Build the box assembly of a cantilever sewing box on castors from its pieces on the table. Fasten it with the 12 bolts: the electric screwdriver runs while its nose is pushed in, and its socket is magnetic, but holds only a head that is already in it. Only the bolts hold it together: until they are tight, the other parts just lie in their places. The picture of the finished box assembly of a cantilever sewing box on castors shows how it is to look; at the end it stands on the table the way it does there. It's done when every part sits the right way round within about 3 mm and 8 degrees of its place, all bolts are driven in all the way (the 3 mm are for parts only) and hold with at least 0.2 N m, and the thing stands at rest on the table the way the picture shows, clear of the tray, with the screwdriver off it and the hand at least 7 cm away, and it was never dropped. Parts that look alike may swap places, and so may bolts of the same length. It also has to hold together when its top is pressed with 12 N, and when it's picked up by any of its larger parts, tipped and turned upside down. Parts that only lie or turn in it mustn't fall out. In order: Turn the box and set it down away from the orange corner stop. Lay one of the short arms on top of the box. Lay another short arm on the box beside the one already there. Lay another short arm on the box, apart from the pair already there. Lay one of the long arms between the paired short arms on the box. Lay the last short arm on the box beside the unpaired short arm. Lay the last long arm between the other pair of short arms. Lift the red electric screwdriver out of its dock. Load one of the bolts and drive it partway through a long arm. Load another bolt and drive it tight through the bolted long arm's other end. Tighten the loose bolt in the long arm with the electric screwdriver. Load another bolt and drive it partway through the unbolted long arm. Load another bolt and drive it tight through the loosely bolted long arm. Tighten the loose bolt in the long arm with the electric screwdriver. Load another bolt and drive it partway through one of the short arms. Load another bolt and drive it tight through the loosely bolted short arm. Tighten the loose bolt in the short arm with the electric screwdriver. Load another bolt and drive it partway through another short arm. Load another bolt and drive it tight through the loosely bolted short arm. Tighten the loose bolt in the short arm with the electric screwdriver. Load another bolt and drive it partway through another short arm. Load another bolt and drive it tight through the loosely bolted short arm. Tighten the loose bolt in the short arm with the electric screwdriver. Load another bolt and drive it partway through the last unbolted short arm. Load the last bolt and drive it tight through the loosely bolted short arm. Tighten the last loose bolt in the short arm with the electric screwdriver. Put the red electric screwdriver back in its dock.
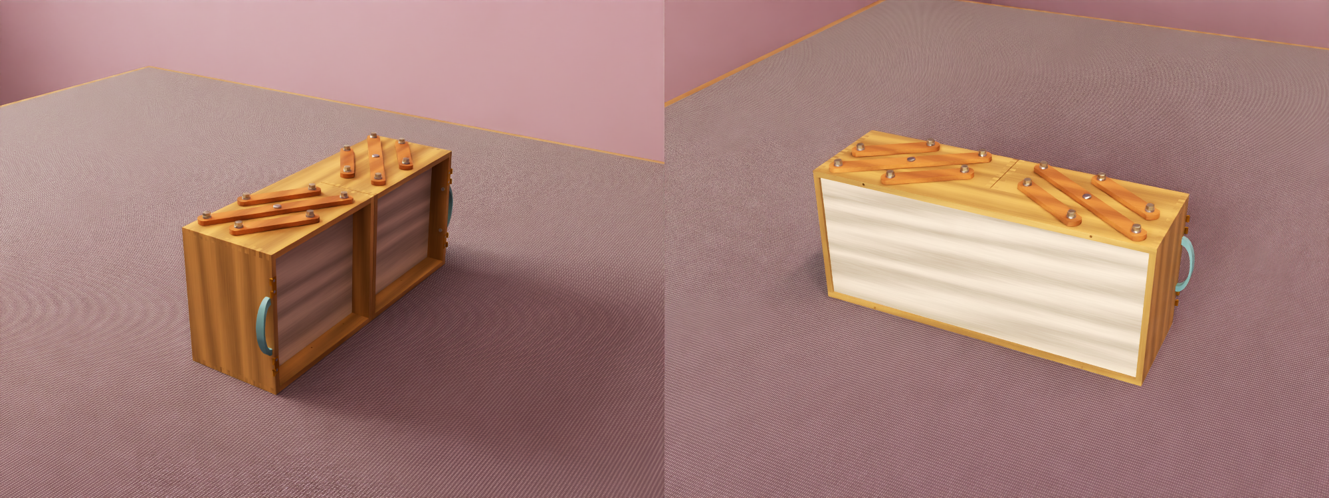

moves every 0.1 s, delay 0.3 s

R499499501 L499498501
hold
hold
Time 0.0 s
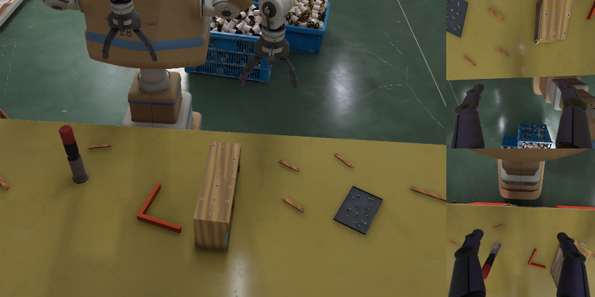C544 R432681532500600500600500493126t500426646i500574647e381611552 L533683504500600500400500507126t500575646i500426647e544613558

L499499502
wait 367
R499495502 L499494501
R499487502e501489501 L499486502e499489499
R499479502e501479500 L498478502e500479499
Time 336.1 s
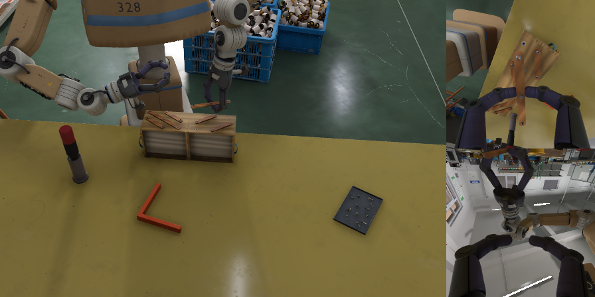C544 R464676508592469525473500596025t500479630i500520631e349683522 L493709507481598496546505411008t500513629i500488630e538625554

L504509500502499491500
L503509501501499494500
L501508501501499496500
L500505501
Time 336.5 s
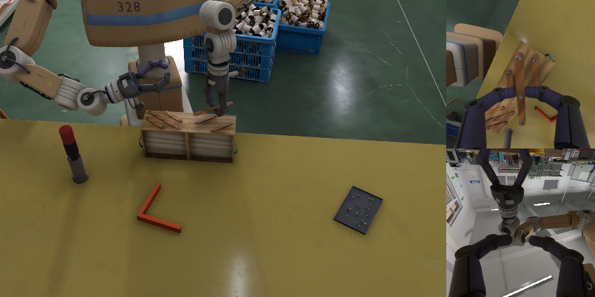C544 R464676508592469525473500596025t500479630i500520631e349683522 L496713507495600499549502413008t500513629i500488630e529624550

L500503502
L501501502
hold
hold
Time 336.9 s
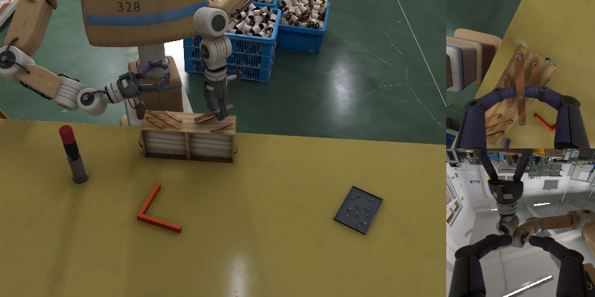C544 R464676508592469525473500596025t500479630i500520631e349683522 L496716506500600501549501413008t500513629i500488630e524626548

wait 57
Li500505497
hold
hold
hold
hold
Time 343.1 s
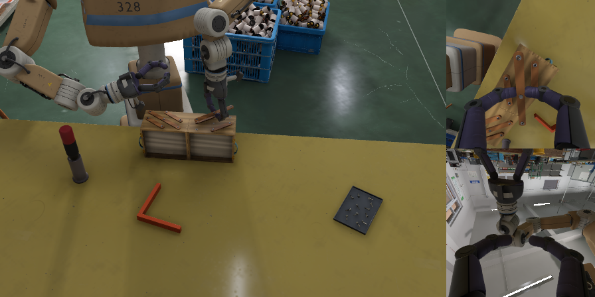C544 R464676508592469525473500596025t500479630i500520631e349683522 L496716507500600500549500413008t500513629i500488630e525626548

hold
hold
hold
hold
Li500505498
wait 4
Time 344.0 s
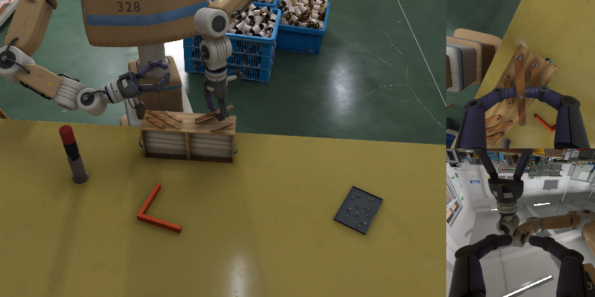C544 R464676508592469525473500596025t500479630i500520631e349683522 L496716507500600500549500413008t500513629i500488630e525626548

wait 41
R500498501t500498500i500502500 L500499501
R496495500500501500500 L500501501
R489491499500502501500t500495500i500505499 L499503501
R479486497500503502500t500494500i500506499 L499506502
R469481494500504502500t500496500i500505500 L499509502499501501500
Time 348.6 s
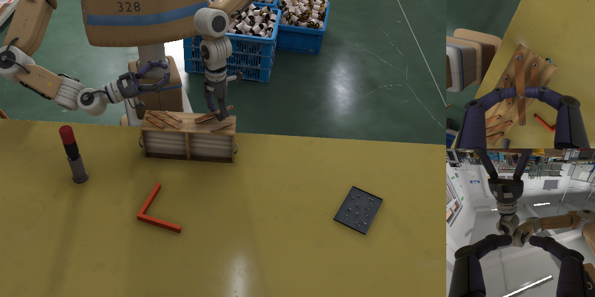C544 R463676508592469525473500596027t500478630i500521631e349682522 L496716506500600500549500413008t500513629i500488630e525626548

R461480490500506503500t500491503i500510503 L500511502
R455481488500506504500t500496500i500504500 L500510501
R452485487500506504500t500494505i500512510 L501507501
R451489486500507503500t500495505i500508508 L501504502
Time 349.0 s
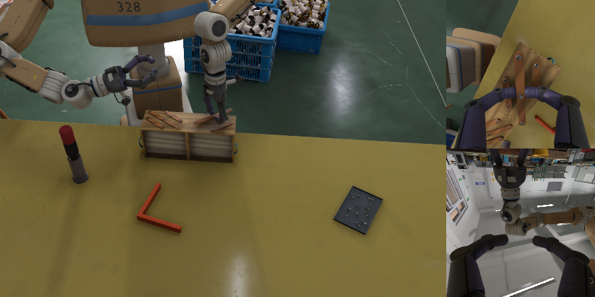C544 R453670505594472520479499598038t500472630i500527630e340679524 L496720506499600500549500413008t500513629i500488630e525628548

R450496486500507503500t500487514i500512513 L501502502
R451502486499506504500t500493508i500503504 L501501502
R452510487499506504500t500491508i500508506
R453516487500506503500t500495503 Lt500498499i500504498
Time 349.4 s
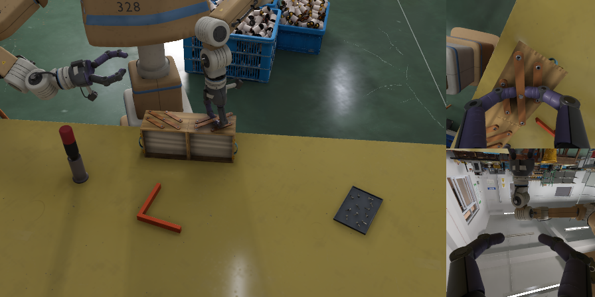C544 R433665498597478510489498599058t500464636i500539639e323671531 L496723506499600500549500413008t500513629i500488630e525631548

R455521488500507503500 Lt500499500i500501500
R459525489500507504500 Lt500501500i500499500
R460530489500507504500t500498500 Lt500502500i500498500
R462533490500506504500t500499500 Lt500501500i500499500
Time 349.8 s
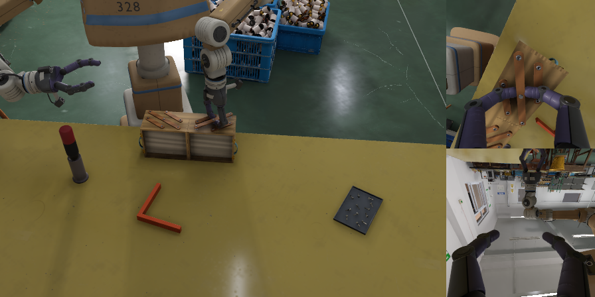C544 R413670492599483501499498600077t500454646i500547646e312663540 L496723506499600500549500413008t500513629i500488630e525631548

R464535490500506504500 Lt500502500i500498500
R465537490500507504500 L501498502t500503500i500497500
R467538491500507504500 L501496501t500504500i500496500
R468539492500507505500 L501494501i500496501
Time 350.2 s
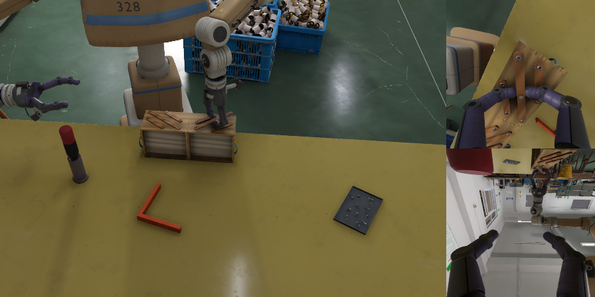C544 R396684486599490491509498600080t500452646i500548647e308661545 L496723506499600500549500413010t500514629i500487629e525631548

R473539493500507504500 L501489501
R478538493500506504500 L502484502t500501501i500498501
R490531493500505503500 L505480504
R501522494500504503500 L510479508
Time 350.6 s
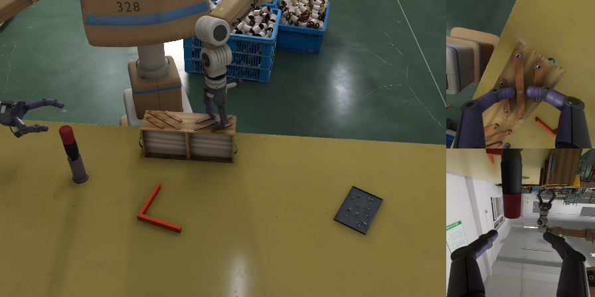C544 R381700481598496482518499598080t500452646i500548647e308665547 L496722506499600500549500413018t500518629i500483630e525630548

R509512495 L519478515
R512503496 L528478521
R511499498 L536479526e533480522
R507498499 L541479529e533477527
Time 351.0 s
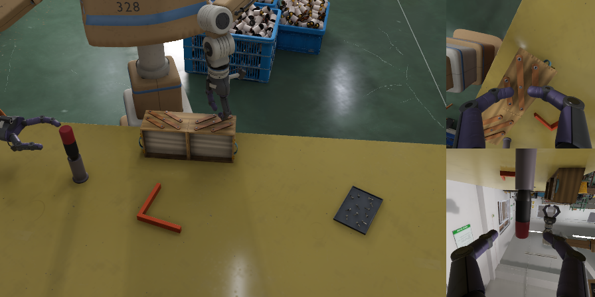C544 R378713478597499476524500597080t500452646i500548647e312672546 L499714508499600499549500413020t500519630i500482630e528626550

L543480530
L541480529501500499500
L542480529
L542481529e525485533
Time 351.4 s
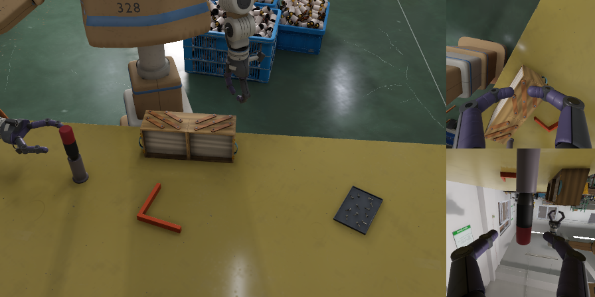C544 R381713476597500475525500597080t500452646i500548647e313674545 L513706519499600499549499413020t500519630i500482630e542618559

L538483526
L533485522e514489526
L524489518
L515492512
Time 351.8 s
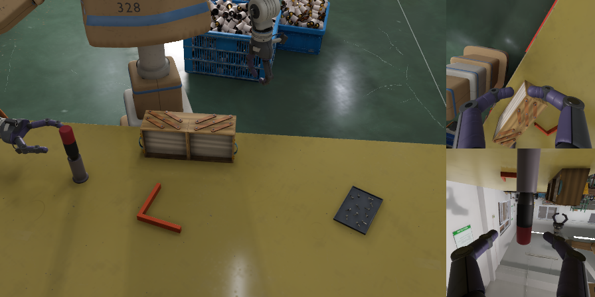C544 R381713476597500475525500597080t500452646i500548647e313674545 L530698531500600499549499413020t500519630i500482630e556612574

L507496506
hold
hold
hold
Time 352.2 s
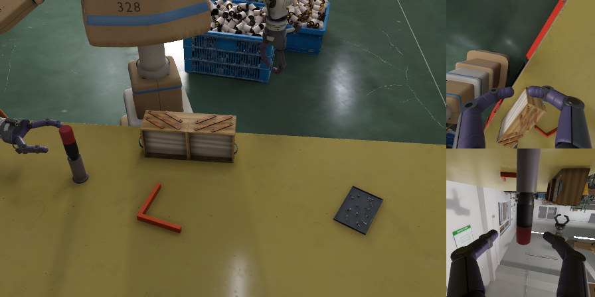C544 R381713476597500475525500597080t500452646i500548647e314674545 L539694537500600499549500413020t500519630i500482630e561609584

hold
hold
hold
hold
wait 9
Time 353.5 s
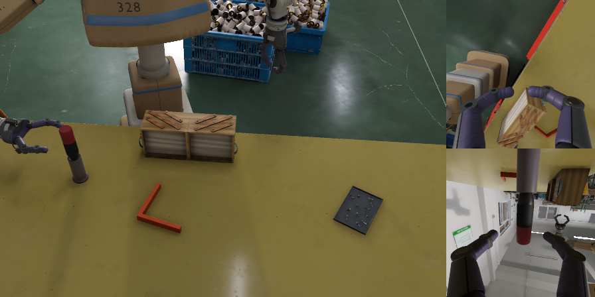C544 R381713476597500475525500597080t500452646i500548647e313674545 L539694537500600500549500413020t500519630i500482630e561609584

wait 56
R502498501
R505498500
R511498499
R517498497
R522497495500500501500
R526496494
R530497494
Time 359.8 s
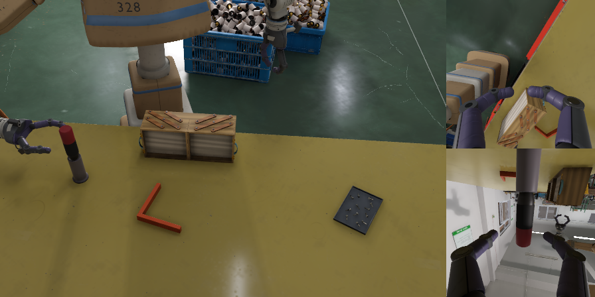C544 R384713476597500475525500597080t500452646i500548647e314674544 L539694537500600500549500413020t500519630i500482630e561609584

R532497493 L501499502
R532498493e513503485
R530499494
R525499495
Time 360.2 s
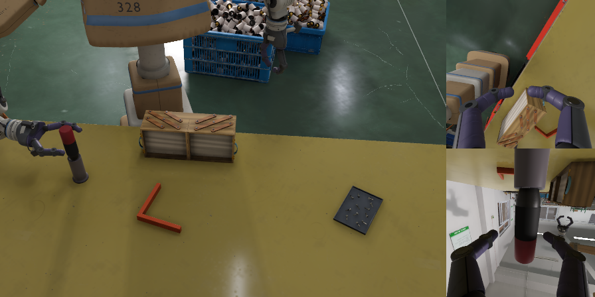C544 R395713473597500476524500597080t500452646i500548647e317675541 L539694537500600500549500413020t500519630i500482630e561609584

R520498497
R513498499
R508499500
R504499500
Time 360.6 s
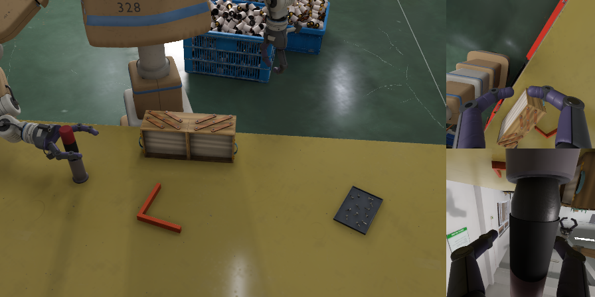C544 R407713470597500475525500597080t500452646i500548647e322677536 L539694537500600500549500413020t500519630i500482630e561609584

hold
hold
hold
hold
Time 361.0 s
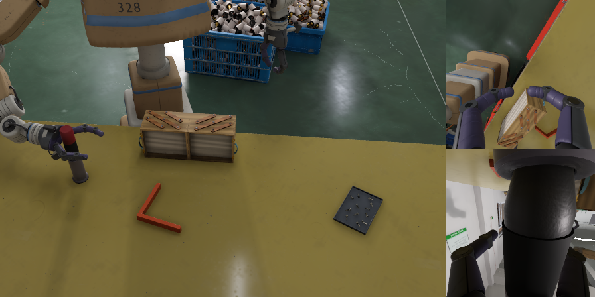C544 R410713470597501475525500597080t500452646i500548647e324677534 L539694537500600500549500413020t500519630i500482630e561609584

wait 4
Rt500506502i500497502
Rt500529506i500486506
Rt500553503i500473509
Rt500570490i500465507
Rt500562480i500476504
Ri500481500
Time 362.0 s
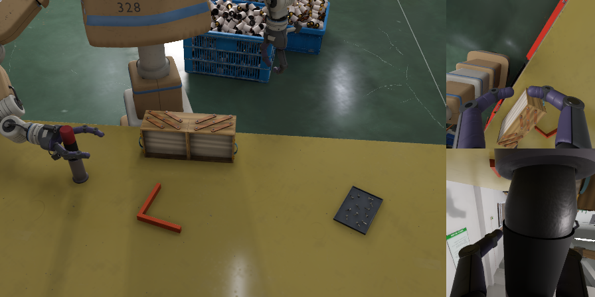C544 R410713470597501475525500597059t500467651i500543650e324677534 L539694537500600500549500413020t500519630i500482630e561609584

Rt500527481i500483498
Rt500522484i500478497
Rt500525481i500476497
Rt500526480i500473496
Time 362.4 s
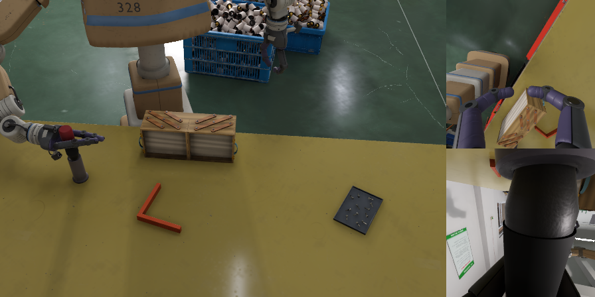C544 R410713470597501475525500597000t500520645i500530658e324677534 L539694537500600500549500413020t500519630i500482630e561609584

Rt500529476i500471496
Rt500529476i500468495
Rt500532472i500466494
Rt500532471i500461492
Rt500535467i500458491
Ri500456490
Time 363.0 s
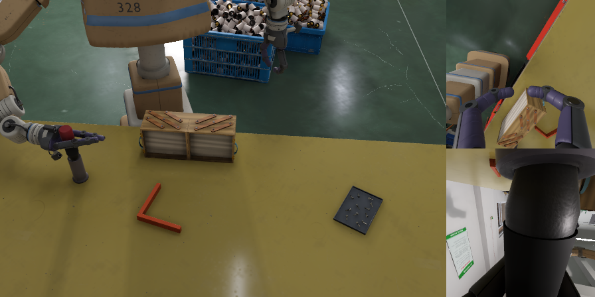C544 R410713470597500476524500597000t500522644i500531658e324677534 L539694537500600500549500413020t500519630i500482630e561609584

Rt500536464i500456490
Rt500536466i500453489
R500497501t500537463i500451488
R500495501t500536464i500447485
R500492501t500538462i500445484
R500489501t500537463i500443482
R500484501t500538460i500441481
R500480501t500538461i500441480
R501475500t500539459i500441480
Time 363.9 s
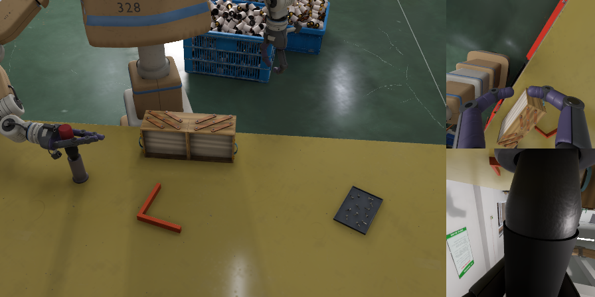C544 R410711470597500475525500597000t500522643i500531658e323677535 L539694537500600500549500413020t500519630i500482630e561609584

R502471499t500538460i500440479
R501464499t500539457
R501461501t500539459i500440478
R504460502t500539457i500439478
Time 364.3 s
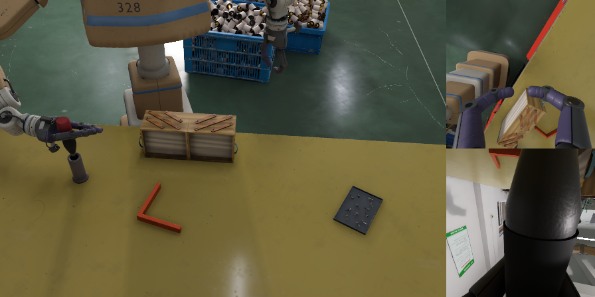C544 R410703469597500475525500597000t500522644i500530658e321673535 L539694537500600500549500413020t500519630i500482630e561609584

R509462504t500538459i500440479
R517467507t500539457i500439478
R528470509t500538459i500440478
R538476511t500539458
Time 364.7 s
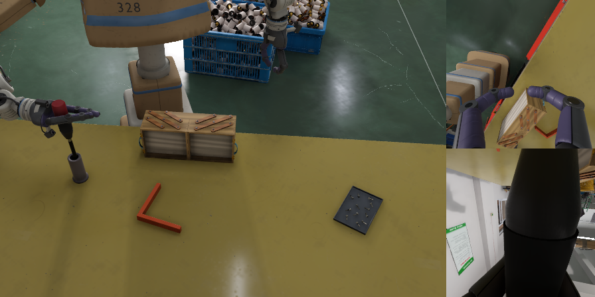C544 R412688469597500475525500597000t500523643i500530658e316666535 L539694537500600500549500413020t500519630i500482630e561609584

R547480514t500538459i500439478
R550484515500499501500t500539458i500440478
R551484516t500538459e524505479
R549484516t500539458
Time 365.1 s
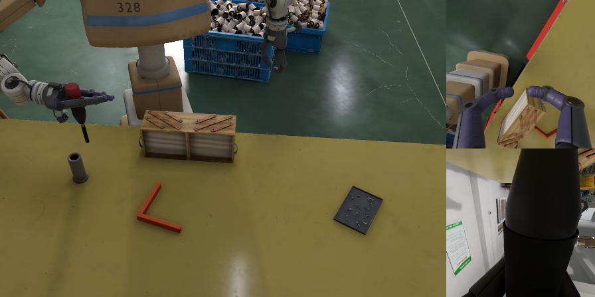C544 R424678473597500475525500597000t500523643i500530658e317664533 L539694537500600500549500413020t500519630i500482630e561609584

R549484516t500538459
R550484515500499501500t500539458
R549485514t500538460
R549485514t500539458
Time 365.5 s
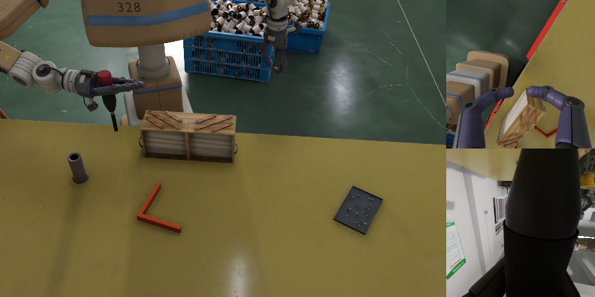C544 R445672479597500476524501597000t500523643i500530658e326667526 L539694537500600500549500413020t500519630i500482630e561609584

R550485516501500500500t500538460e542500480
R547485516501499500500t500539458
R542486513t500538460
R531489509t500539458 L499498501
